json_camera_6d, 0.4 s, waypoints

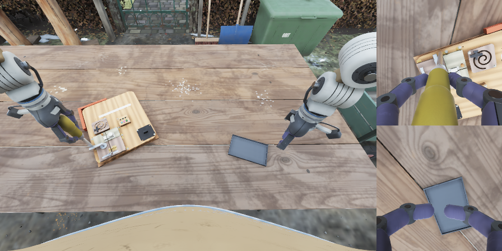R 319 53 539, 0 55 84, -64 64 -42, 11, tips 0 -14 130, 0 13 131. L -370 22 518, 2 55 83, -25 -81 54, 22, tips 0 18 145, 0 -20 146. Base. Head 0 57. Camera 598, 0 -54 -84
{"right": {"position": [0.319, 0.053, 0.539], "rotation": [0.768, 0.534, -0.355, -0.641, 0.643, -0.419], "gripper": 0.011, "thumb": [0.000, -0.014, 0.130], "index": [0.000, 0.013, 0.131]}, "left": {"position": [-0.370, 0.022, 0.518], "rotation": [-0.969, 0.214, -0.121, -0.245, -0.807, 0.537], "gripper": 0.022, "thumb": [0.000, 0.018, 0.145], "index": [0.000, -0.020, 0.146]}, "base": [0.000, 0.000, 0.000], "head": [-0.001, 0.994]}

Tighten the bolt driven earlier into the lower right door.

{"right": {"position": [0.319, 0.053, 0.539], "rotation": [0.768, 0.534, -0.355, -0.641, 0.643, -0.419], "gripper": 0.011, "thumb": [0.000, -0.014, 0.130], "index": [0.000, 0.013, 0.130]}, "left": {"position": [-0.368, 0.025, 0.517], "rotation": [-0.969, 0.214, -0.121, -0.245, -0.808, 0.536], "gripper": 0.007, "thumb": [0.000, -0.013, 0.129], "index": [0.000, 0.024, 0.118]}, "base": [0.000, 0.000, 0.000], "head": [-0.012, 0.993]}
